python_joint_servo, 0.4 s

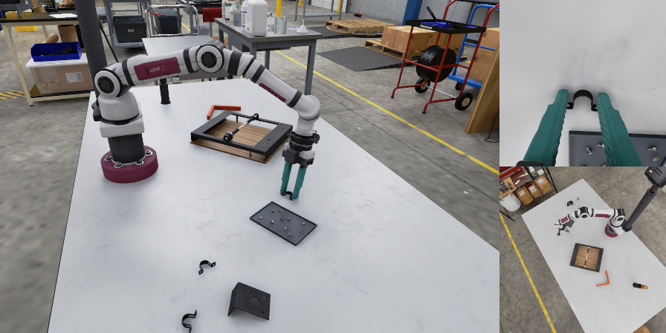R joints 30 68 53 -33 78 106, 427 -293 15, -19 -9 -98, 45 -89 0, 32. Camera 53 -998 575, 29 81 -52, 94 -33 1
arm.servo_j([0.521, 1.194, 0.921, -0.574, 1.356, 1.858])
arm.gripper.move(0.032)

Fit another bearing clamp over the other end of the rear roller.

arm.servo_j([0.521, 1.201, 0.911, -0.575, 1.360, 1.856])
arm.gripper.move(0.029)
